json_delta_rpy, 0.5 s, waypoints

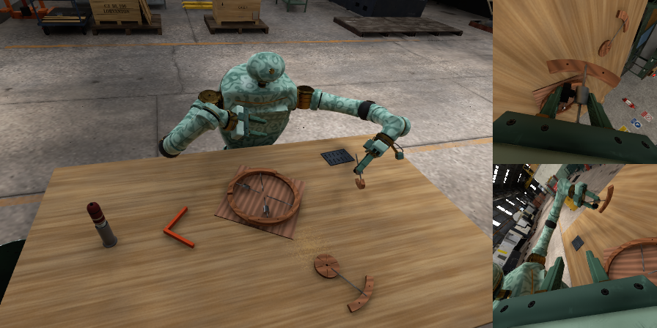R 511 -93 1078, -6 93 -36, 83 -16 -53, 42. L 662 267 955, 26 -66 -70, 61 -45 65, 46. Base. Camera 1286 -383 1631, -71 22 -66, 24 97 6

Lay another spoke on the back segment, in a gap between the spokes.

{"right": {"position": {"x": 7.3, "y": 46.4, "z": -16.7}, "rotation": {"roll": -3.7, "pitch": -42.9, "yaw": 20.2}}, "left": {"position": {"x": -64.0, "y": -67.5, "z": 58.5}, "rotation": {"roll": -14.9, "pitch": 29.3, "yaw": 7.9}, "grip": 0.32}, "base": {"forward": 0.0, "left": 0.2, "turn_left": 0.0}}
